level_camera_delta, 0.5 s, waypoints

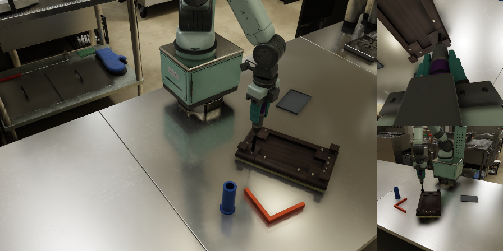R 215 679 841, 0 100 1, -73 1 -69, 33. Camera 882, 0 65 76, 100 0 0

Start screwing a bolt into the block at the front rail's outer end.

R499490499500500500490
